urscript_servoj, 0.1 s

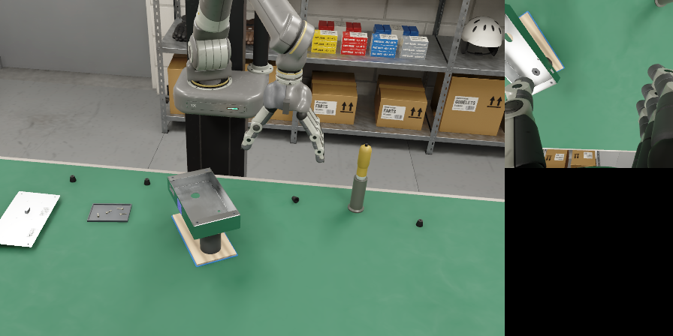R joints -22 22 8 88 -27 84 -83, 555 271 305, 0 0 -100, 0 100 0, 152, tips 0 -92 176, 30 90 178, 0 90 178, -30 90 178. Torso joints 705. Base. Camera 1731 296 1031, -82 -7 -56, -11 99 3
servoj([-0.3912, 0.3798, 0.1440, 1.5357, -0.4767, 1.4584, -1.4472])
rq_move(0)
set_thumb([0.000, -0.092, 0.176])
set_index([0.030, 0.090, 0.178])
set_middle([0.000, 0.090, 0.178])
set_ring([-0.030, 0.090, 0.178])
set_torso([0.705])
set_base([0.000, 0.000, 0.0000])

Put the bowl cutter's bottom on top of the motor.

servoj([-0.3877, 0.3785, 0.1433, 1.5380, -0.4757, 1.4572, -1.4509])
rq_move(4)
set_thumb([0.000, -0.084, 0.176])
set_index([0.030, 0.082, 0.178])
set_middle([0.000, 0.082, 0.178])
set_ring([-0.030, 0.082, 0.178])
